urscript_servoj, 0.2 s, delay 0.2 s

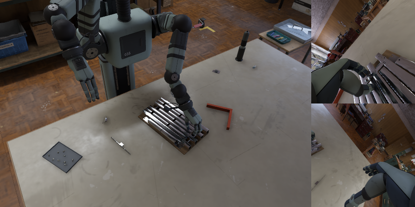R joints 170 -11 -52 103 -53 -35 1, 446 -343 375, 0 0 -100, 100 0 0, 81, tips 13 -10 103, 18 89 104, 3 89 105, -11 90 102. L joints 121 -13 30 88 40 8 22, 591 36 42, 10 1 -100, -98 -19 -10, 27, tips 12 -17 104, 19 -56 106, 5 -57 105, -8 -34 55. Torso joints 630. Base. Camera 1088 -501 939, -58 39 -71, 55 84 1
servoj([2.9659, -0.1905, -0.9018, 1.7975, -0.9237, -0.6090, 0.0142]) # right
rq_move(0) # right
set_thumb([0.013, -0.010, 0.103]) # right
set_index([0.018, 0.089, 0.104]) # right
set_middle([0.003, 0.089, 0.105]) # right
set_ring([-0.011, 0.090, 0.102]) # right
servoj([2.1105, -0.2247, 0.5254, 1.5391, 0.6921, 0.1359, 0.3839]) # left
rq_move(170) # left
set_thumb([0.012, -0.017, 0.104]) # left
set_index([0.019, -0.056, 0.106]) # left
set_middle([0.005, -0.057, 0.105]) # left
set_ring([-0.008, -0.034, 0.055]) # left
set_torso([0.630])
set_base([0.000, 0.000, 0.0000])

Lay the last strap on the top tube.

servoj([2.1949, -0.2023, 0.5524, 1.5767, 0.7010, 0.0889, 0.3729]) # left
rq_move(183) # left
set_thumb([0.012, -0.021, 0.104]) # left
set_base([0.000, 0.000, -0.0002])
